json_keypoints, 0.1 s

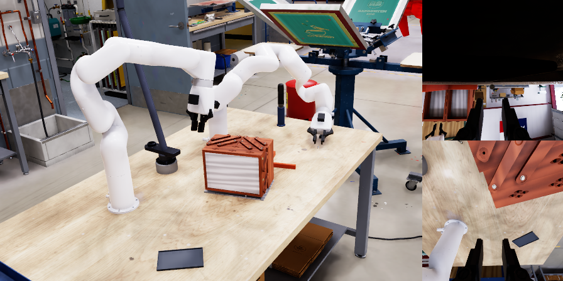R 276 -84 298, -1 -30 -95, 100 -4 0, 26. L 495 558 42, 25 -85 -47, 96 28 0, 25. Camera 1299 -1315 907, -57 73 -39, 80 59 -7
{"right": {"points": [276.6, -47.8, 412.5, 252.5, -82.7, 297.9, 298.5, -84.7, 298.1]}, "left": {"points": [465.4, 659.7, 98.8, 516.7, 564.3, 42.4, 473.0, 551.7, 42.4]}}

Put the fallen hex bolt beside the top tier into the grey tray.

{"right": {"points": [253.9, -22.7, 408.8, 236.4, -64.4, 295.3, 282.1, -58.7, 295.4]}, "left": {"points": [465.5, 659.6, 98.8, 516.7, 564.2, 42.4, 473.0, 551.6, 42.4]}}
